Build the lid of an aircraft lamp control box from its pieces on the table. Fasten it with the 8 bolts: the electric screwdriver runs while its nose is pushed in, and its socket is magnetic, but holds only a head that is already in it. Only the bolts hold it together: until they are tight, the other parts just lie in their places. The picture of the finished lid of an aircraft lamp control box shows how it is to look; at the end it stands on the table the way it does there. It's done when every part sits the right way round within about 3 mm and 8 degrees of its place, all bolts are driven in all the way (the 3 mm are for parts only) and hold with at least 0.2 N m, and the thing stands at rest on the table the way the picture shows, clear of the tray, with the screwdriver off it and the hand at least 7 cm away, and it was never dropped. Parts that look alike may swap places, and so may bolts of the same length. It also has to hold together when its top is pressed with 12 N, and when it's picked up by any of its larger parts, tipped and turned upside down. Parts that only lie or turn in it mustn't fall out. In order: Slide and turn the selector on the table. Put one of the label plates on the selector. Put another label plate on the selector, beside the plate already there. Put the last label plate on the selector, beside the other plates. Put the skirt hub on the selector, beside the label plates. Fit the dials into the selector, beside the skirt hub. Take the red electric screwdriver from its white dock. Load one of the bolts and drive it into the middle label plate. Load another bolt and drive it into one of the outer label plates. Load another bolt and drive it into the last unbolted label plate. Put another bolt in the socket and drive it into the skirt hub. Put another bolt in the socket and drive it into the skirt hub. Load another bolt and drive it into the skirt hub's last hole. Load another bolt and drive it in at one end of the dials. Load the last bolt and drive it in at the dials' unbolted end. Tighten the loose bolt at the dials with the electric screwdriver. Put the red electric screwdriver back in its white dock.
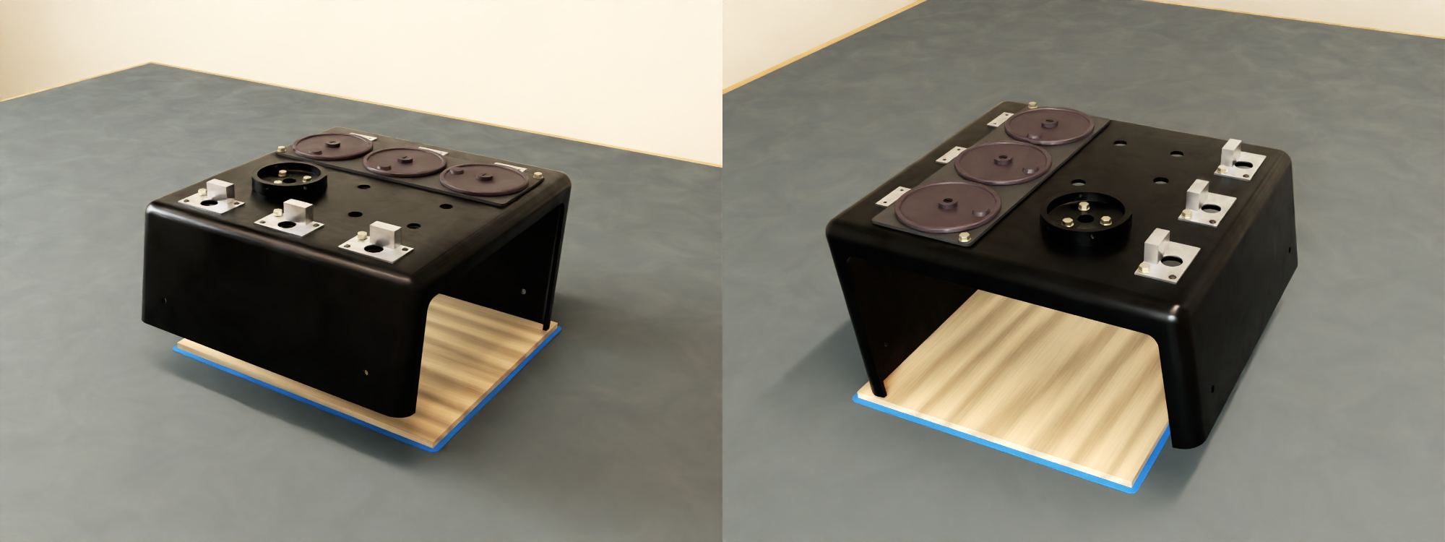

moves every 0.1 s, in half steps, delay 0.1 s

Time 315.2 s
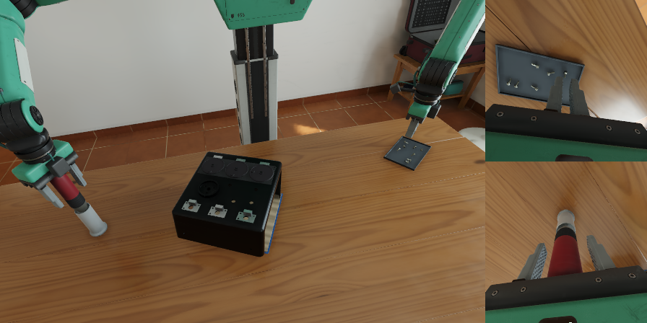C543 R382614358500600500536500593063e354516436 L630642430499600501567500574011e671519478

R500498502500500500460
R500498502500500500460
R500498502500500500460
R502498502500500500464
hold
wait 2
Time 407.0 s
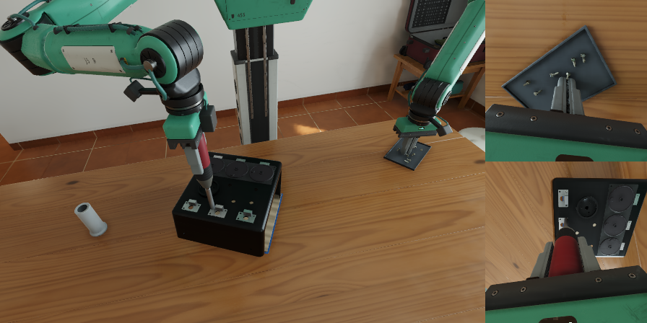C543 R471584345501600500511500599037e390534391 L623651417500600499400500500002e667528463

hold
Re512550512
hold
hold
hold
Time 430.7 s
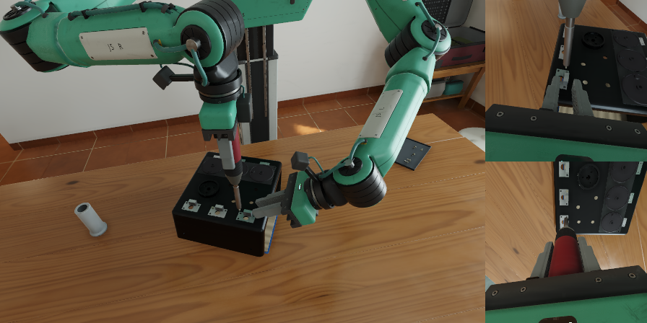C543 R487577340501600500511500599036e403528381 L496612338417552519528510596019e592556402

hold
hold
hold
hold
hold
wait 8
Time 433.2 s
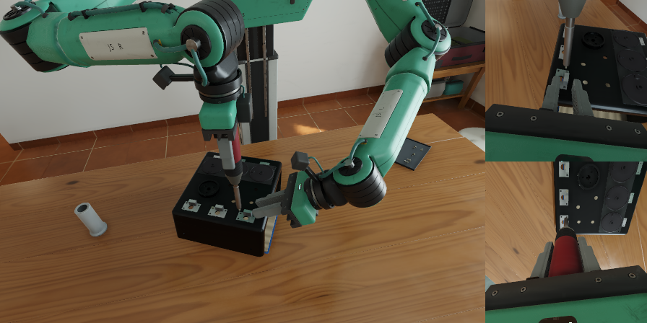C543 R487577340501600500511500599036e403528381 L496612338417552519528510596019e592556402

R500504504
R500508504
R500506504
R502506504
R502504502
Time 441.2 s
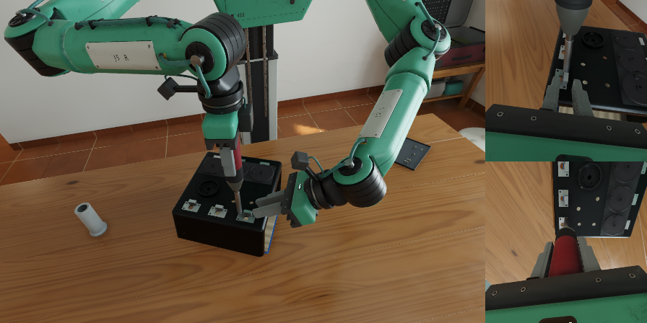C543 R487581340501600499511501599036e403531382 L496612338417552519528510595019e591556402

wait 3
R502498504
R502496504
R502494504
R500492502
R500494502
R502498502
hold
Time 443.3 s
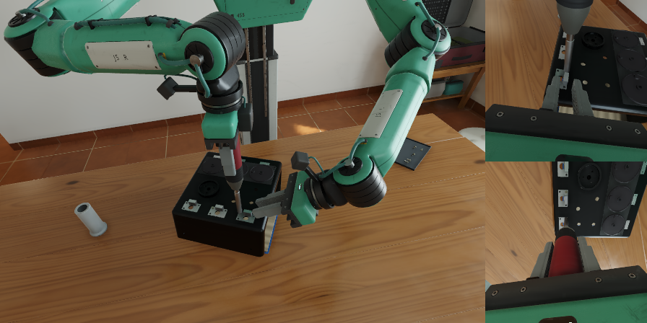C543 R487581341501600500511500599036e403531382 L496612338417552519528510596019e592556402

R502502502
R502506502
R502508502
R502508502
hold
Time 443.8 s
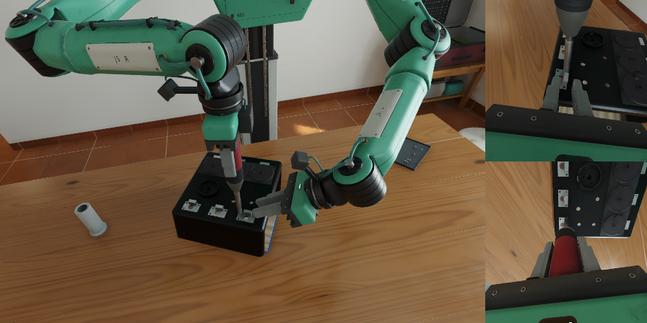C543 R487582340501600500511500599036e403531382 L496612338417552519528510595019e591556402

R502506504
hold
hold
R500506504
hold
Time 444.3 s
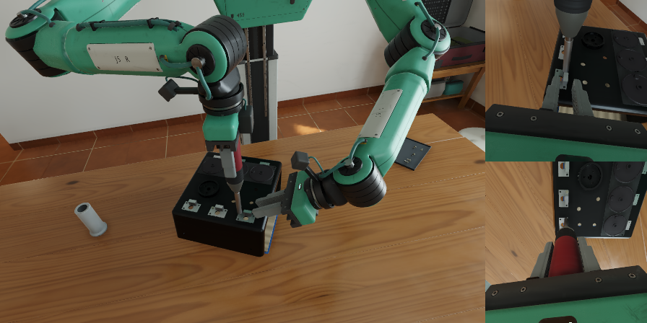C543 R487582340500600499511501599036e403531382 L496612338417552519528510595019e591556402

hold
R502506506
hold
hold
R502502504
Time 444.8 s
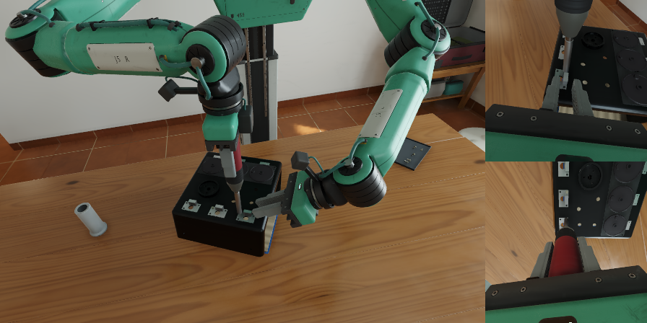C543 R487582341501600499511501599036e403531382 L496612338417552519528510595019e591556402

R500500504
R500498504
R502498504
R502498504
hold
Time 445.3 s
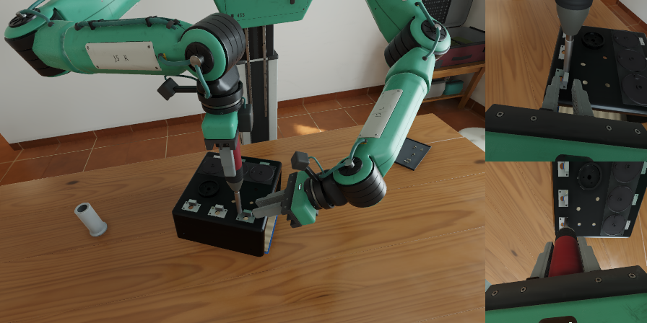C543 R487582341501600499511501599036e403531382 L496612338417552519528510596019e591556402

hold
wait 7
R500496502
R502494502
R502494502
R502496502
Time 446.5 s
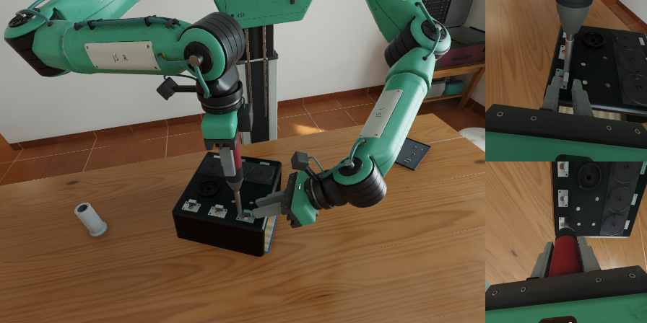C543 R487581340501600500511500599036e403531382 L496612338417552519528510596019e591556402

R502498502
hold
R500500502
hold
hold
R502500502
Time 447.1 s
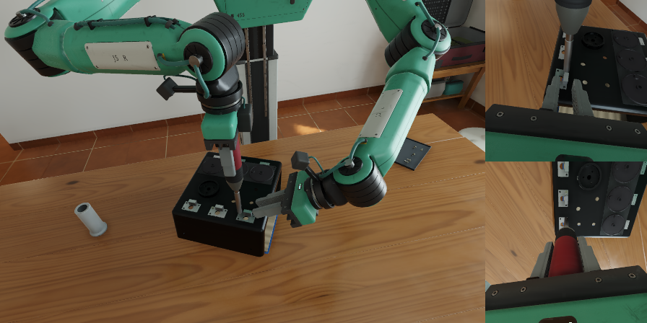C543 R487581340501600500511500599036e403531382 L496612338417552519528510595019e592556402

hold
hold
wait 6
R500502502
R502504502
R502506502
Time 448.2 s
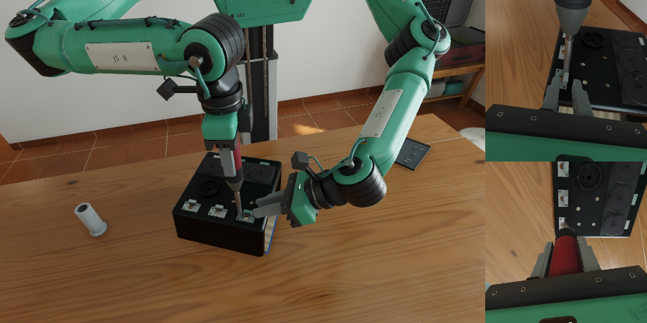C543 R487582340501600500511500599036e403531382 L496612338417552519528510595019e591556402

R502508502
hold
hold
hold
hold
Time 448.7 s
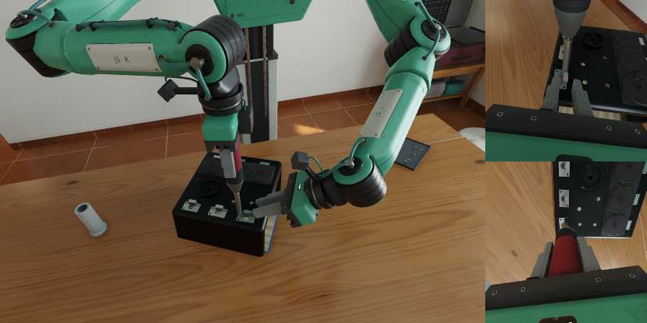C543 R487582340501600499511501599036e403531382 L496612338417552519528510595019e591556402

hold
R502506504
hold
hold
hold
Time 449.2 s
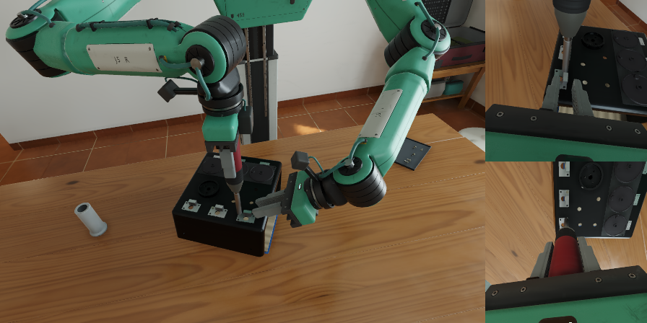C543 R487582340501600499511501599036e403531382 L496612338417552519528510595019e591556402

hold
R502502504
R502500504
R502498504
R502498504
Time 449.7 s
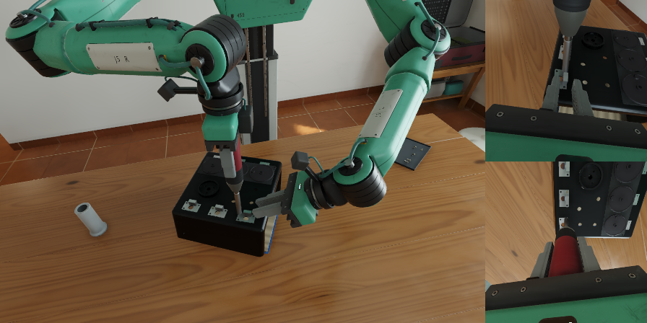C543 R487582340501600499511501599036e403531382 L496612338417552519528510596019e591556402

R502498504
hold
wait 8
R502500504
R502498504
R502496506
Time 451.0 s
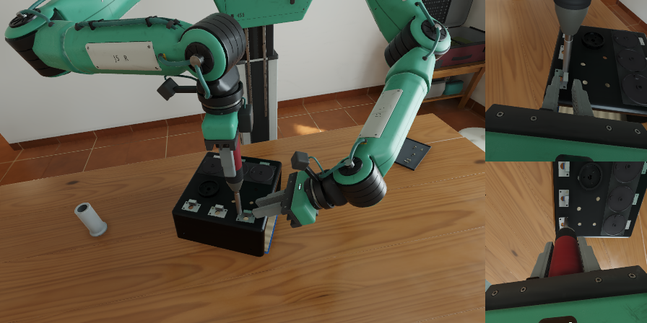C543 R487582340501600499511501599036e403531382 L496612338417552519528510596019e591556402

R502494506
R504494504
hold
R504496504
R502498504
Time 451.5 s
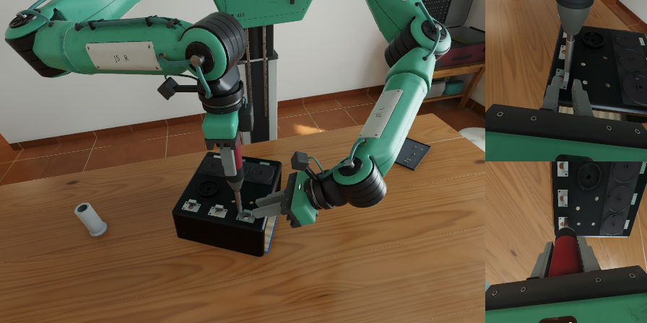C543 R487581341501600500511500599036e403531382 L496612338417552519528510596019e592556402

hold
hold
hold
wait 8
R500502504
R500504504
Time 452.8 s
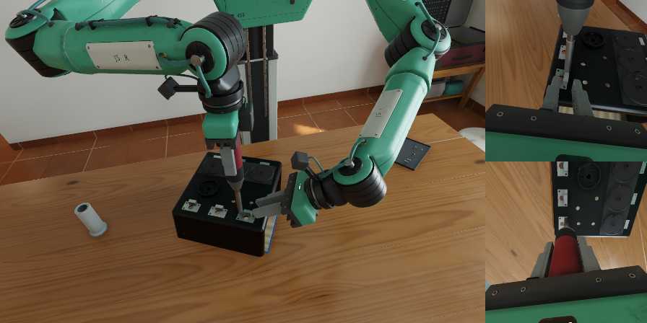C543 R487581341501600500511500599036e403531382 L496612338417552519528510596019e592556402

R500506504e504498496
R502508502
R500508502
hold
hold
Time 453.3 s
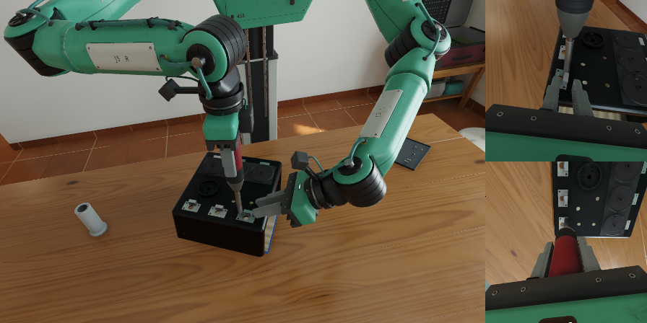C543 R487582341501600499511501599036e403531382 L496612338417552519528510595019e592556402

hold
hold
hold
R502506504
hold
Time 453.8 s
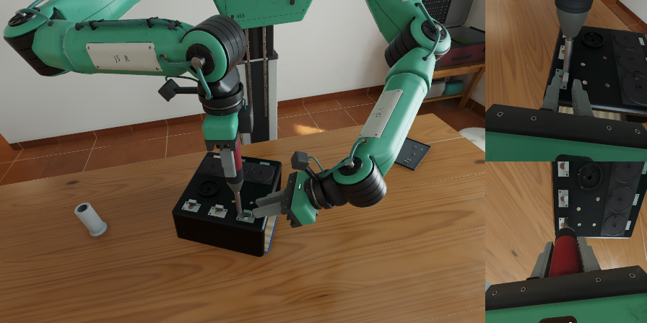C543 R487582341501600499511501599036e403531382 L496612338417552519528510595019e592556402

R502506504
hold
R502504504
R502500504
R502498504
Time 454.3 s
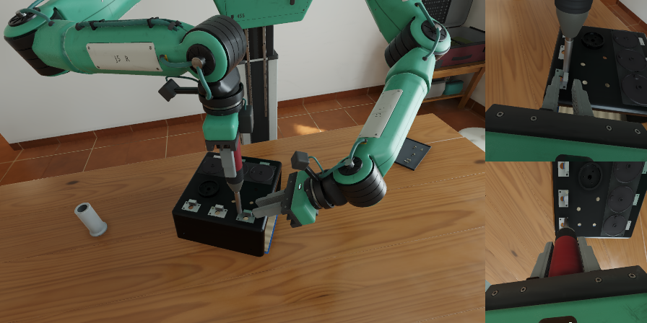C543 R487582341500600499511501599036e403531382 L496612338417552519528510595019e592556402

R502496504
hold
hold
hold
hold
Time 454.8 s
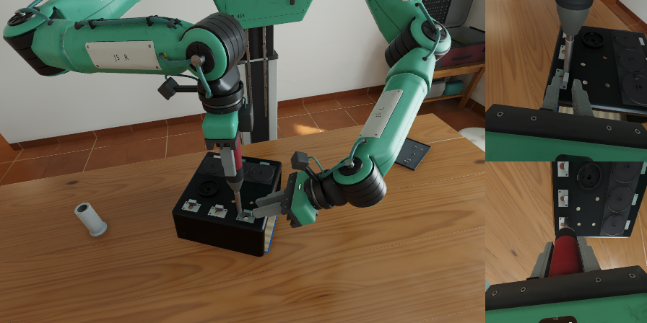C543 R487582341501600499511501599036e403531381 L496612338417552519528510595019e592556402

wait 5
R502500504
R502498504
R502496504
R502494504
R502492502
R500494502
R500496502
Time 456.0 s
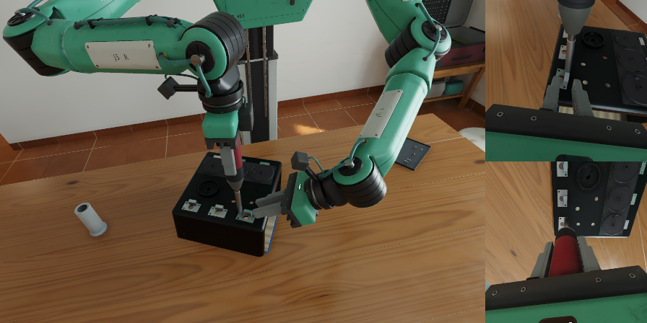C543 R487581341501600500511500599036e403531381 L496612338417552519528510596019e592556402

hold
R502498502
hold
hold
hold
hold
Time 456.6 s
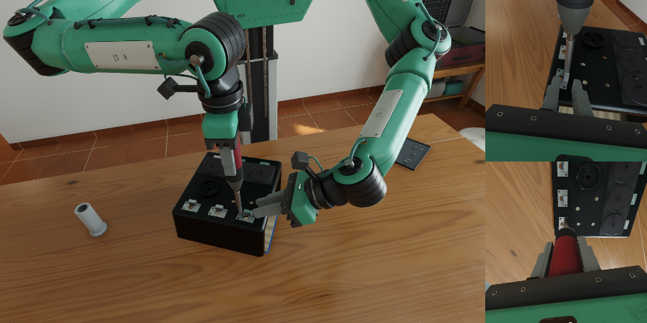C543 R487581341501600500511500599036e403531381 L496612338417552519528510596019e592556402

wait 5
R500500502
R500502502
R500504502
R502506502
R502508502
hold
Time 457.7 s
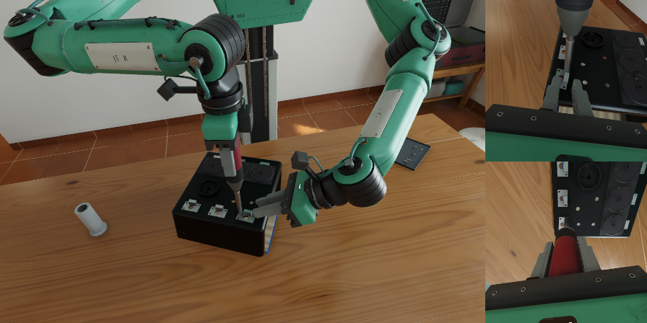C543 R487582341501600500511500599036e403531382 L496612338417552519528510595019e592556402

R502506504
hold
R502506504
hold
hold
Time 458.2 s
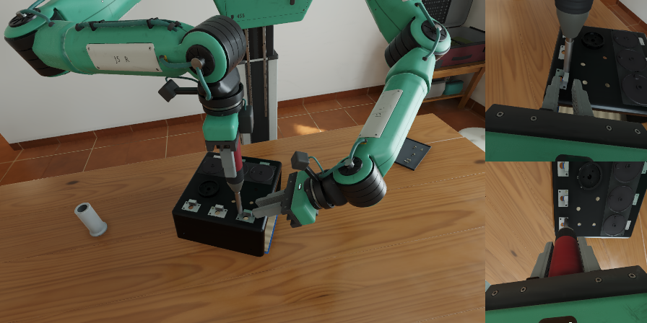C543 R487582341501600499511500599036e403531382 L496612338417552519528510595019e592556402

hold
hold
hold
hold
R502500502
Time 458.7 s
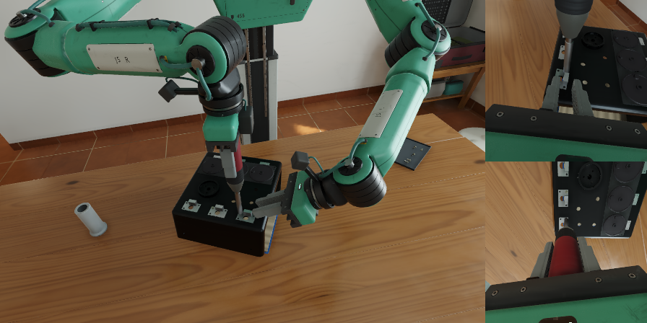C543 R487583341501600499511500599036e403531382 L496612338417552519528510595019e592556402

R502496502
R502494504
hold
R500496504
hold
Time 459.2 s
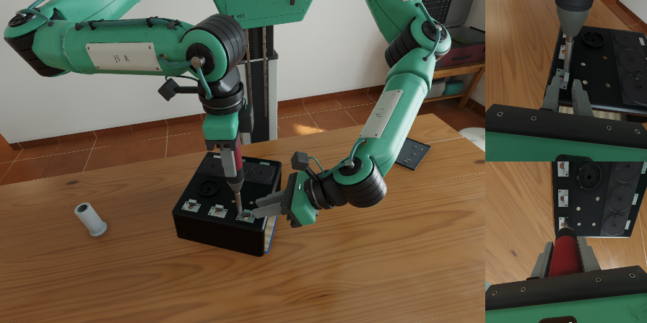C543 R487582340501600500511500599036e403531381 L496612338417552519528510596019e592556402

hold
R502496504
hold
hold
hold
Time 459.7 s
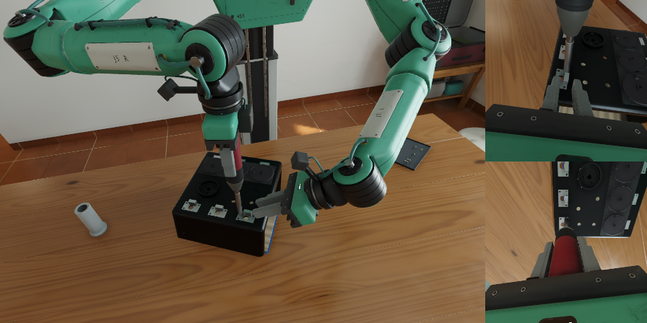C543 R487582341501600499511500599036e402531382 L496612338417552519528510596019e592556402

hold
hold
hold
hold
hold
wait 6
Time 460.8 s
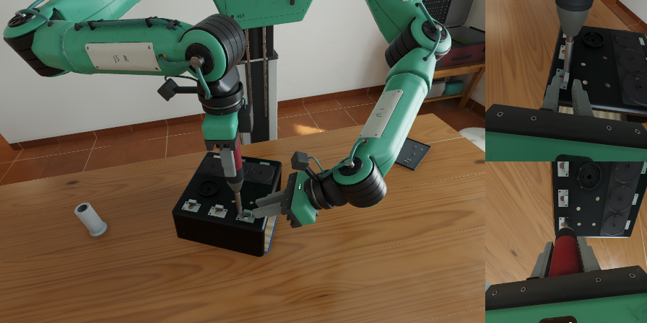C543 R487582341501600499511500599036e403531382 L496612338417552519528510596019e592556402

hold
hold
hold
hold
hold
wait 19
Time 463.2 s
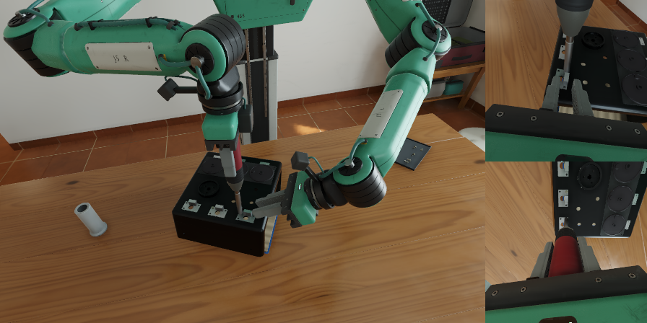C543 R487582341501600499511500599036e403531382 L496612338417552519528510596019e592556402

hold
hold
hold
hold
hold
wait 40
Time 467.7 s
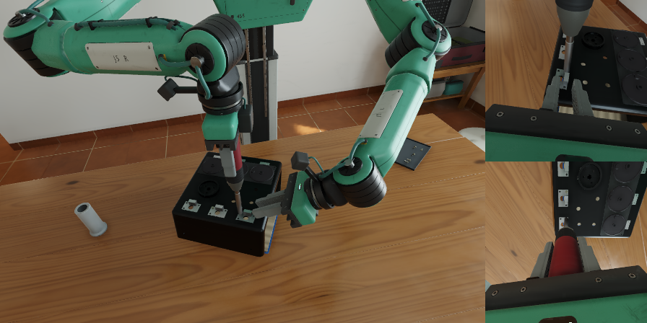C543 R487582341501600499511500599036e403531382 L496612338417552519528510596019e592556402

hold
hold
hold
hold
hold
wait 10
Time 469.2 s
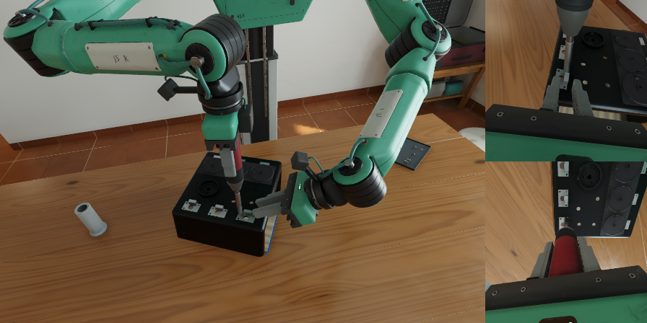C543 R487582341501600499511500599036e403531382 L496612338417552519528510596019e592556402

hold
hold
hold
hold
hold
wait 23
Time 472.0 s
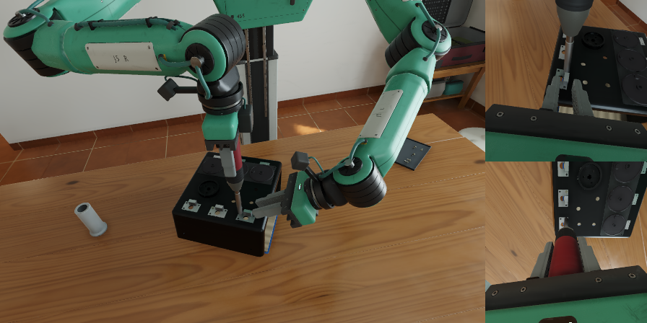C543 R487582341501600499511500599036e403531382 L496612338417552519528510596019e592556402

hold
hold
hold
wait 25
R502496504
R504496506498500502500
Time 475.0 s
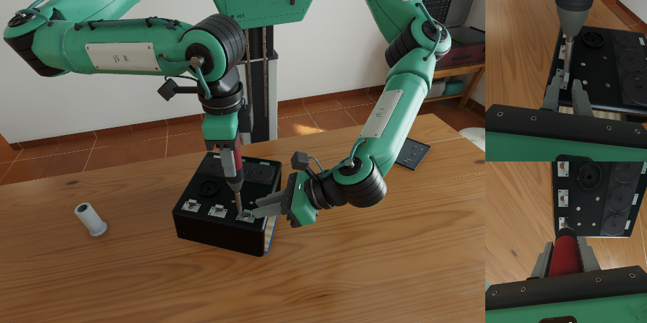C543 R487582341501600499511500599036e403531382 L496612338417552519528510596019e592556402

R504498508
R504498508498500502500
R504498508498500502500
R504498510496500502500
R504498510
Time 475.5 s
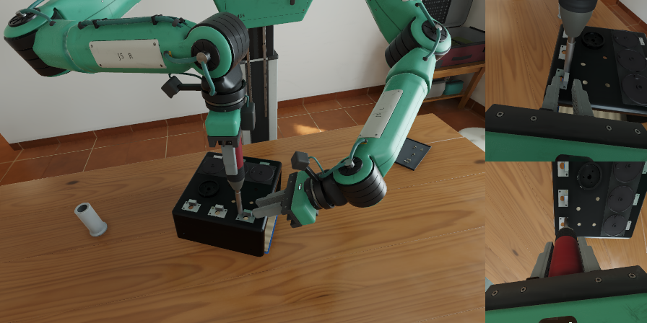C543 R487582342499600496511504599036e403531381 L496612338417552519528510596019e592556402

hold
R502498506500500500500
hold
R502498504
hold
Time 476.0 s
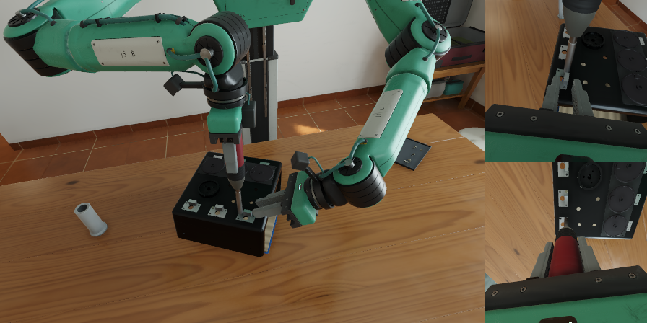C543 R488582342499600494511506599036e403531382 L496612338417552519528510595019e592556402

hold
hold
hold
hold
hold
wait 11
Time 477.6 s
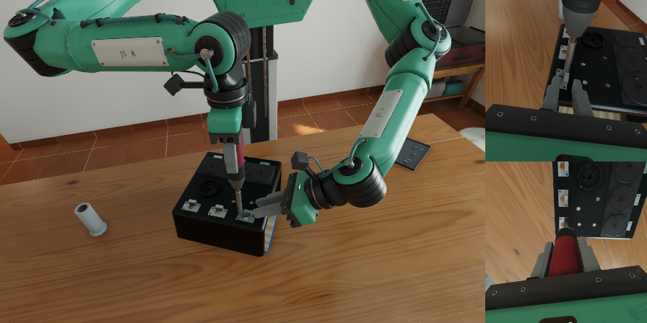C543 R488582342499600494511506599036e403531382 L496612338417552519528510596019e592556402

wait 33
L498498504
L496500504
L492504506498500500500
L486508506
L482508508498500502500
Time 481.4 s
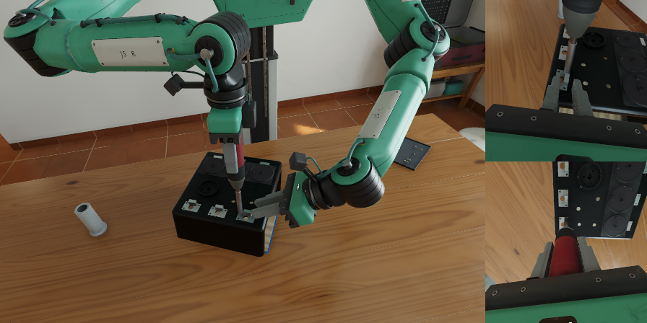C543 R488582342499600494511506599036e403531382 L495613338417553519528510595019e591557402

L482508508
L486506506
L490506504
L494504504
L496500504
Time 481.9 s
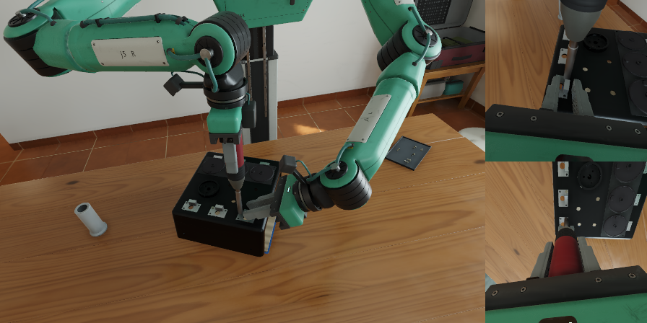C543 R488582342499600494511506599036e403531382 L491616339417552518528511595019e588558403

L498498504
hold
hold
L502498504500500500497
hold
hold
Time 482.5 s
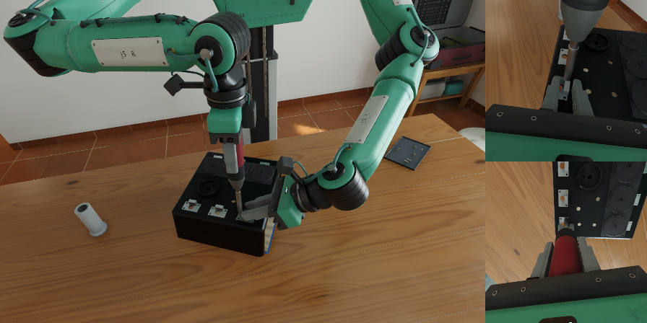C543 R488582342499600494511506599036e403531382 L490616339417552518528511595019e587558403

L502496502500500500497
hold
L500496502500500500497
hold
L502498504500500500497
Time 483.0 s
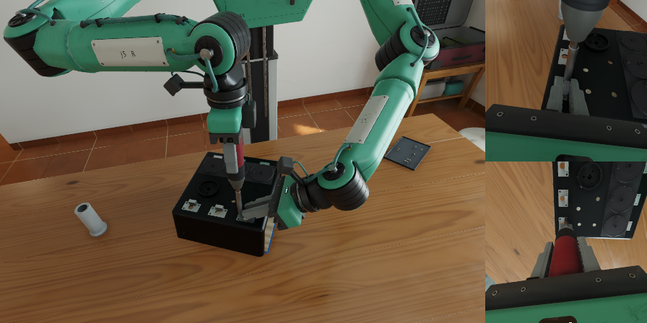C543 R488582342499600494511506599036e403531382 L490616339417552518528511595010e587558403

hold
hold
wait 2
L502498500498498500500
L500500500
L500500498500496500500
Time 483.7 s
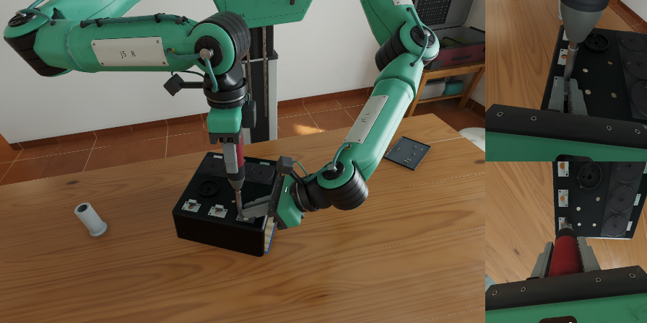C543 R488582342499600494511506599036e403531382 L490616339417552518527511596007e587558403

hold
hold
hold
hold
hold
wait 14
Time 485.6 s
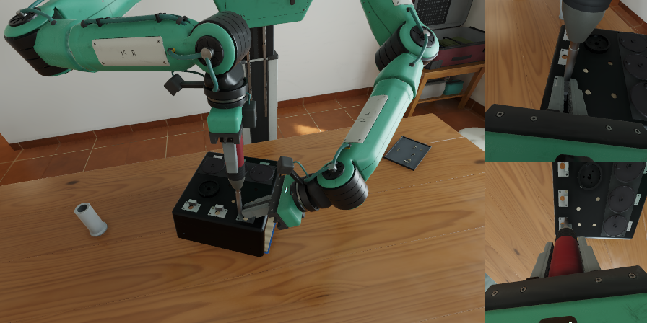C543 R488582342498600494511506599036e403531382 L490616339416552518527510596007e587559403

hold
hold
hold
hold
hold
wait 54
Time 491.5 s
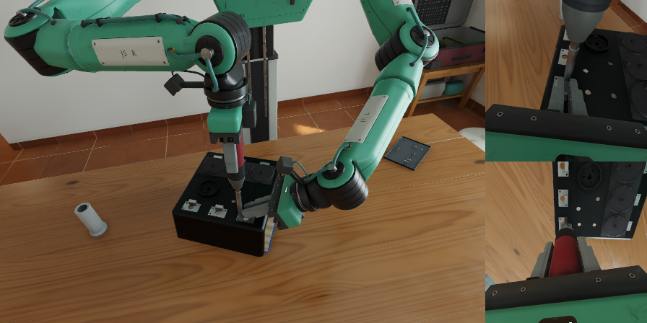C543 R488582342498600494511506599036e403531382 L490616339416552518527510596007e587559403

hold
hold
hold
hold
hold
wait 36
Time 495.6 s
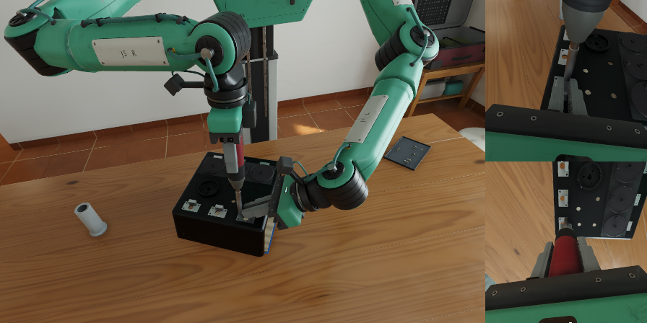C543 R488582342498600494511506599036e403531382 L490616339416552518527510596007e587558403

hold
hold
hold
hold
hold
hold
hold
hold
hold
hold
hold
hold
hold
hold
L502502500
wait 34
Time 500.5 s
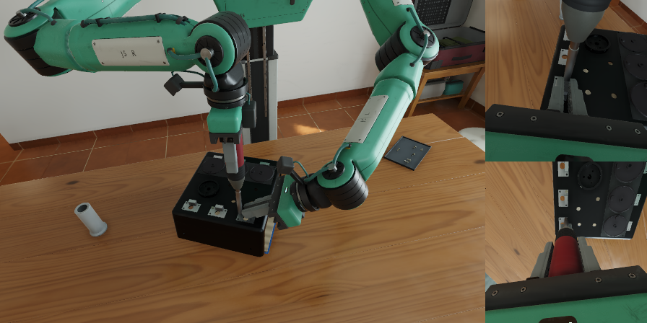C543 R488582342499600494511506599036e403531382 L490616339416552517526510596007e587559403

hold
hold
hold
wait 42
R502502502
R502506502
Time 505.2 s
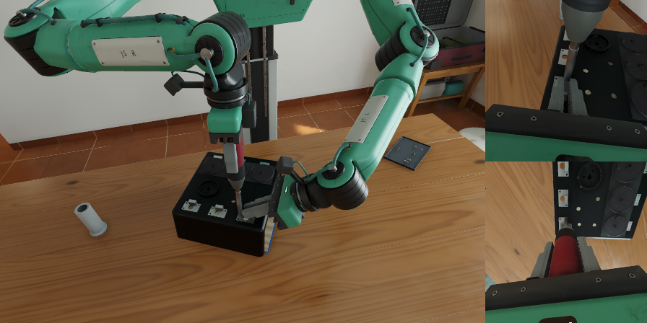C543 R488582342499600494511506599036e403531382 L490616339416552517526510596007e587559403

R502508502
hold
R502506504502500500500
R502508504
hold
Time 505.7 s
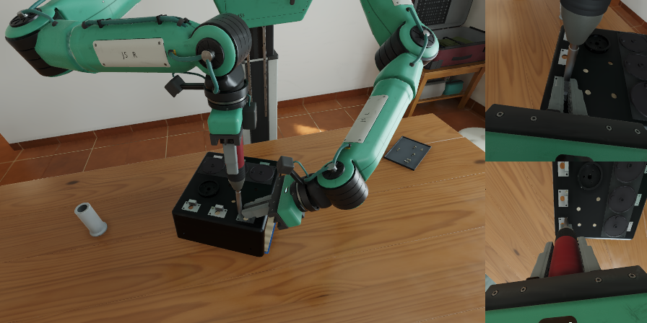C543 R488583342498600494511506599036e403531381 L490616339416552517526510596007e587559403

R500506502
R500508502
hold
hold
hold
